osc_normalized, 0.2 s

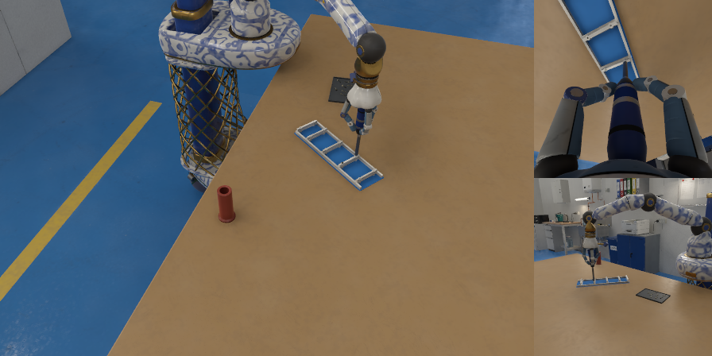R 546 -414 135, 2 -5 -100, 100 3 2, 20, tips 0 -17 145, 23 11 145, -8 8 145. Base. Camera 671 -1555 1056, -24 67 -71, 94 33 -1

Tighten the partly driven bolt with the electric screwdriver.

[-0.001, 0.000, -0.023, 0.000, 0.000, 0.000, 0.74, 0.000, 0.000, 0.000, 0.000, 0.000, 0.000, 0.000, 0.000, 0.000, 0.000, 0.000, 0.000]
